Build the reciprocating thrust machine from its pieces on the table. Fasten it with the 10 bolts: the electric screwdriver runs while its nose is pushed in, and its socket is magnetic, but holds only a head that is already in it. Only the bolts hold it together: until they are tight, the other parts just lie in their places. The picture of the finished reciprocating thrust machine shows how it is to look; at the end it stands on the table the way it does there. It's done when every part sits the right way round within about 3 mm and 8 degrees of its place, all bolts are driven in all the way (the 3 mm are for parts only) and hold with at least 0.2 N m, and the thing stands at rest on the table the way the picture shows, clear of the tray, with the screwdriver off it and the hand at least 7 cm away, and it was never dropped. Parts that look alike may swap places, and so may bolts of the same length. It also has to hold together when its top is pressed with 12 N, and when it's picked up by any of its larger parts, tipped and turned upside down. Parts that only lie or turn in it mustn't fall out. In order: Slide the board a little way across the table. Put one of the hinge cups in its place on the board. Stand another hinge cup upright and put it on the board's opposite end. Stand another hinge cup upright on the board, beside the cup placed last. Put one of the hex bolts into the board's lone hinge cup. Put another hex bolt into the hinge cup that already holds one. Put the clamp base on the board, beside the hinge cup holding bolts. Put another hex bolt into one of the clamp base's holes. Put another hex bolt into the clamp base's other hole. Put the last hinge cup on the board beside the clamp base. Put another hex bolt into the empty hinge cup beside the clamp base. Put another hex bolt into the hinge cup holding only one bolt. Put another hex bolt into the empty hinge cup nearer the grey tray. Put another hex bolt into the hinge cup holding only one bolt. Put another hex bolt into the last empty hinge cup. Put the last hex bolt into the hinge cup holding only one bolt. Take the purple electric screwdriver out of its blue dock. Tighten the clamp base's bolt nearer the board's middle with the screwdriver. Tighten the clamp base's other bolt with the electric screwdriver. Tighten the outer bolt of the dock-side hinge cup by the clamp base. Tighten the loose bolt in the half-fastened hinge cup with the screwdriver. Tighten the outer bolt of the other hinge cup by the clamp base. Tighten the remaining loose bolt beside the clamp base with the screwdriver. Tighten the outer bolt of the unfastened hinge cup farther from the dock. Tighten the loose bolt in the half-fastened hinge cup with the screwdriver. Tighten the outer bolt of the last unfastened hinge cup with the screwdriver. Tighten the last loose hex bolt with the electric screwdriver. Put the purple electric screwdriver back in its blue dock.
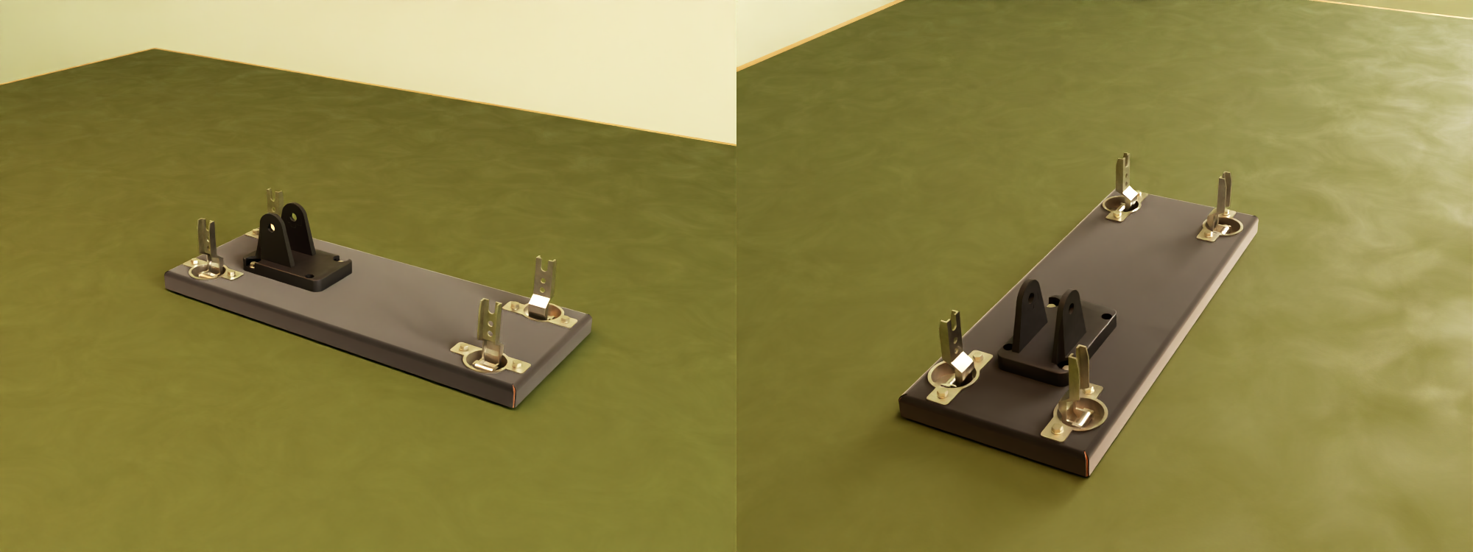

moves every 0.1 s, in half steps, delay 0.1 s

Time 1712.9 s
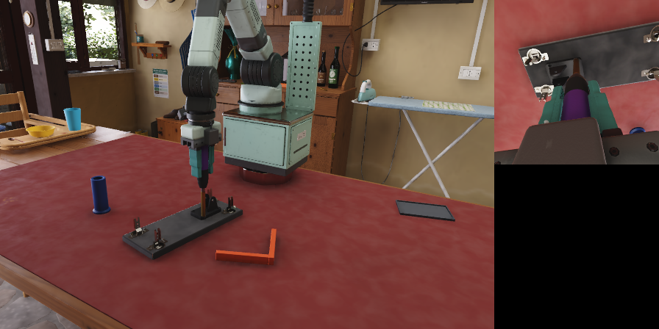C520 R472587472501600500434501425030e485461516

R499506502
hold
hold
hold
R499506504
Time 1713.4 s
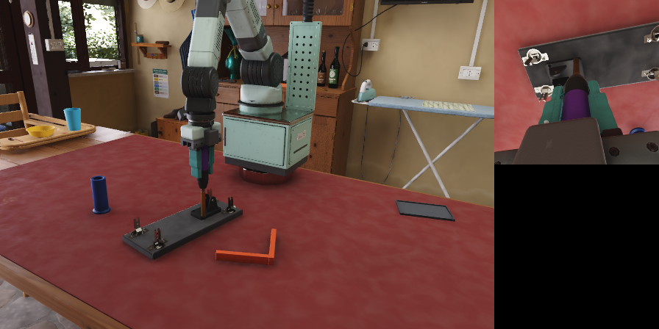C520 R472588472501600500434501425030e485461516

hold
hold
R499506502
hold
hold
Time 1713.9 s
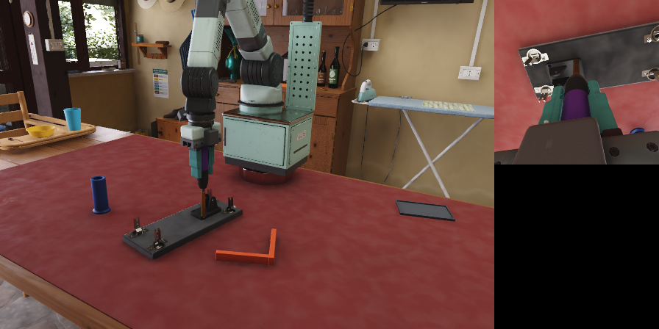C520 R472588472501600500434501425030e485461516

R499506504
hold
hold
R499506502
hold
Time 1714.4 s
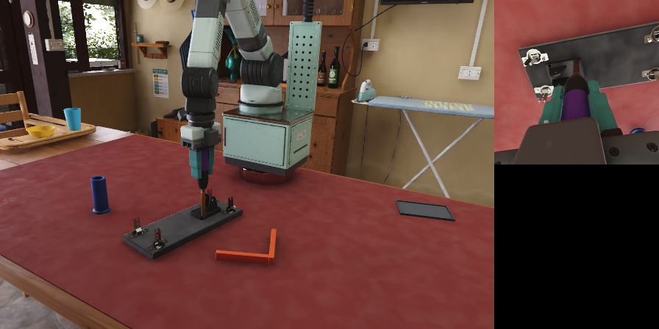C520 R472588472501600500434501425030e485461516

hold
R499506504
hold
hold
R499506502
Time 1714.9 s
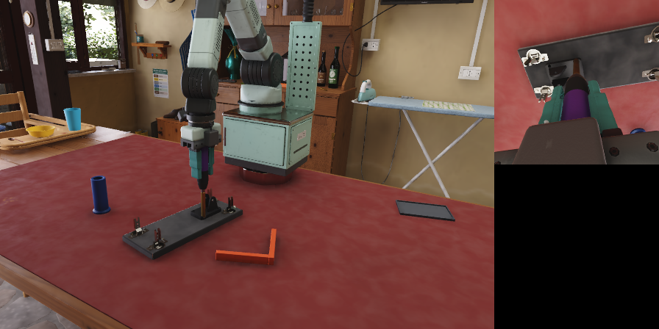C520 R472588472501600500434501425030e485462515

hold
hold
R499506504
hold
hold
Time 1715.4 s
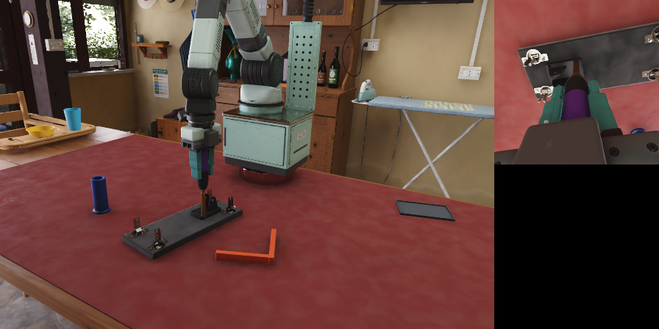C520 R472588472501600500434501425030e485462515

R499506502
hold
hold
hold
hold
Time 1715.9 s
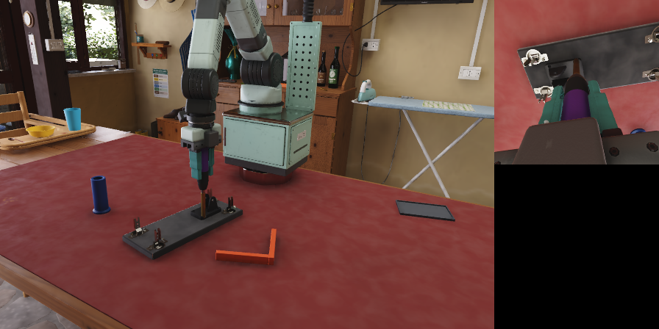C520 R472589472501600500434501425030e485462515

Re470506510
hold
hold
hold
hold
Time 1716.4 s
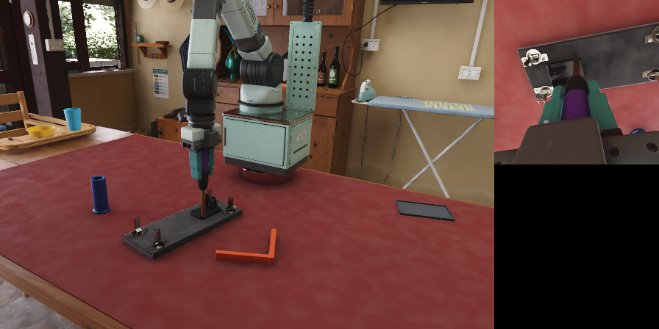C520 R472589472501600500434501424030e481462517

hold
hold
R499506504
hold
hold
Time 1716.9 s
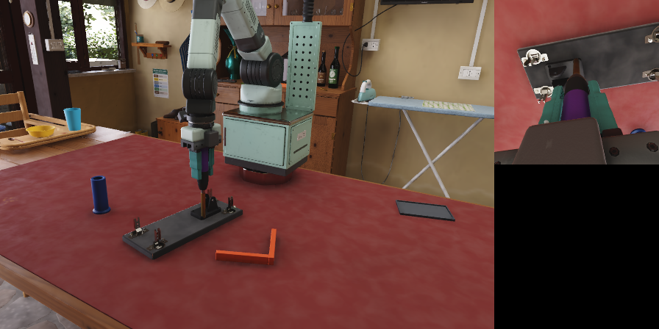C520 R472589472501600500434501424030e481462517

R499506502
hold
hold
hold
hold
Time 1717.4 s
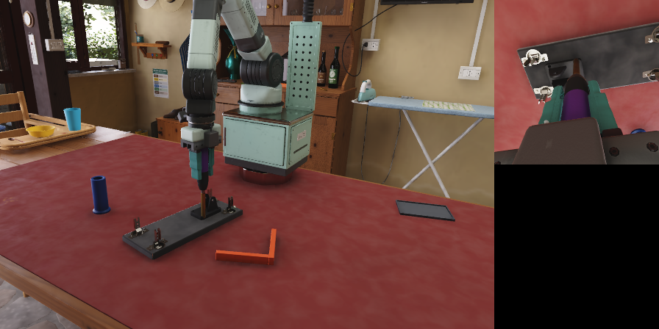C520 R472589472501600500434501425030e481462517

R499508502
hold
hold
hold
hold
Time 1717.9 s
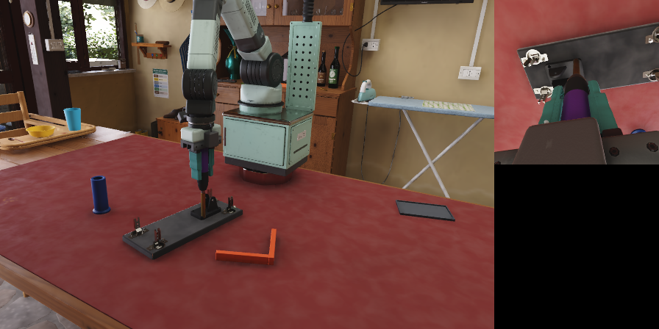C520 R472589472501600500434501425030e481463517

hold
hold
hold
hold
hold
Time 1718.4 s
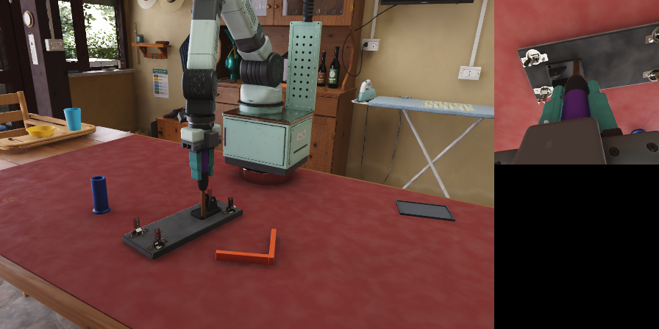C520 R472589472501600500434501425030e481463517

R501506503503500503500
R508502497507500509500
R515500489513500516500
R518502486518500520500
R521506484517500522500
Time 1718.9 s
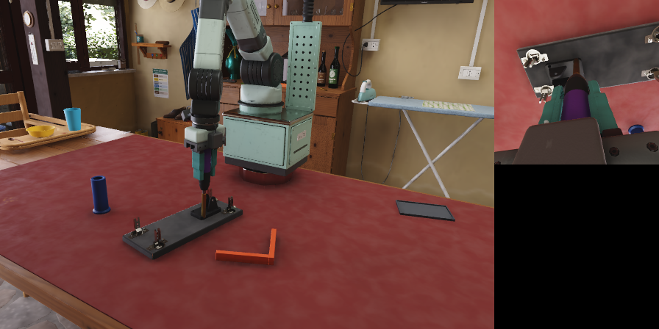C520 R474588470495600505434500424030e486463513

R520508486517500522500
R518508487516500519500
R512508490514502514500
R509506493511500511500
R505506498508500507500
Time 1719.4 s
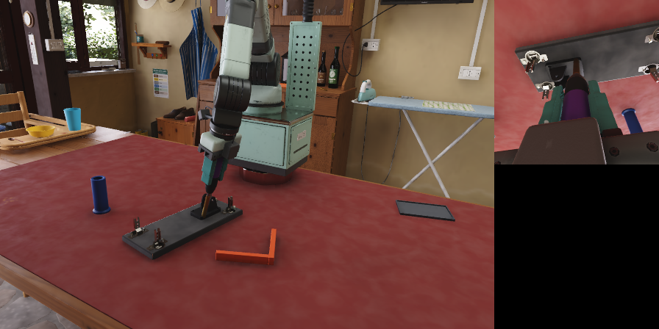C520 R479589466478596519434500425030e500468503

R502502501503500503500
R496500505499500497500
R490496509495500492500
R486494514490502488500
R484492515489500485500
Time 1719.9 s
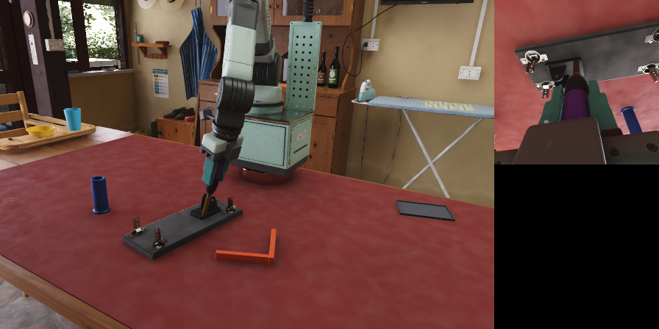C520 R479589466478596519435500424030e500468504

R485492516490500486500
R486492514492500488500
R489490511493500491500
R490488509497500492500
R491484507496500494500
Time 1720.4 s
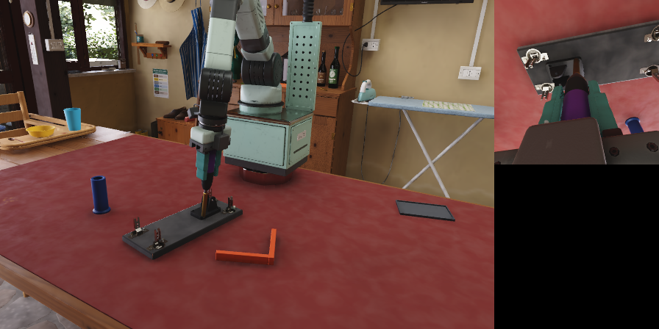C520 R475587470490599508434500425030e490463511

R493482506494500493500
hold
hold
hold
R498498499
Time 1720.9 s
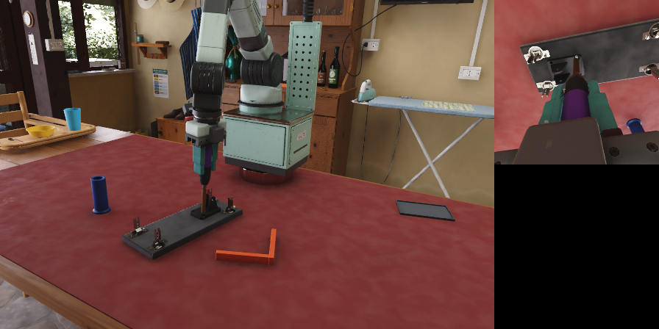C520 R474585471495600505434501425030e487460515

hold
hold
hold
hold
hold
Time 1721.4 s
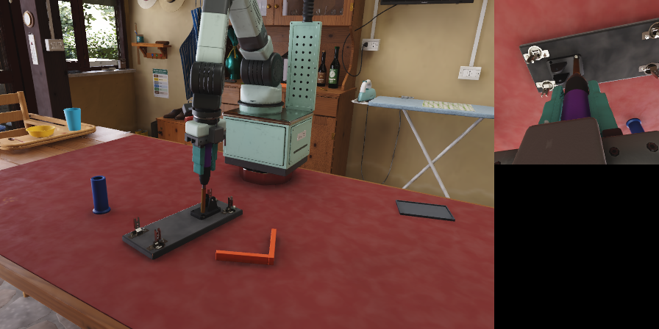C520 R474585471495600505434501425030e487460515

hold
hold
hold
hold
hold
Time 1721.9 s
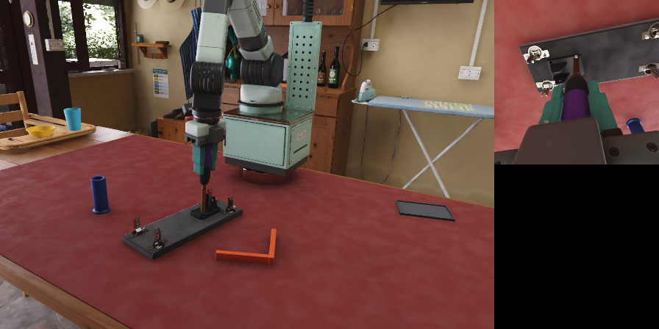C520 R474585471494600505434500425030e487460515

hold
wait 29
R499486502499500497500
R497468503495500496500
R496450511494500493500
R495440524494500493500
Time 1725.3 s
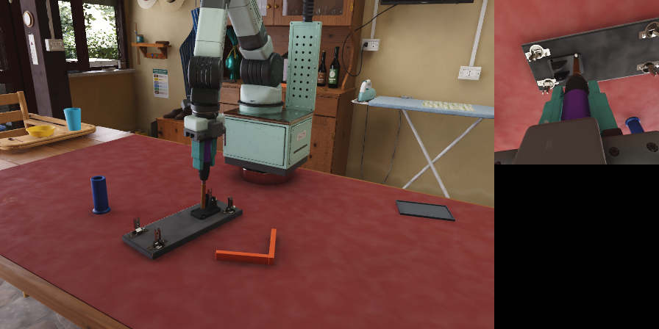C520 R473581472496600503434500425030e486459518

R497452548496500494500
R503478572
R506500575
R506516558500500500500
R504524536
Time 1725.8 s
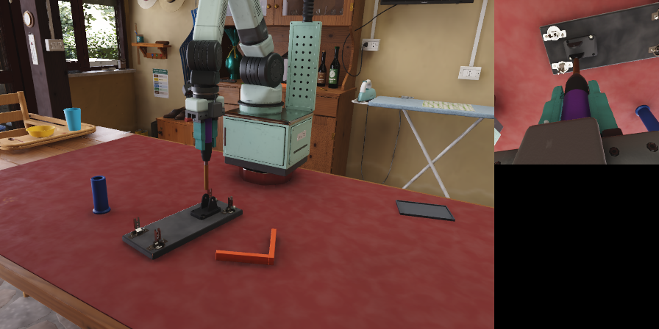C520 R474574486500600500434500425030e487450532

R502524516
R500520504
R500514500
R501508498
R501504498
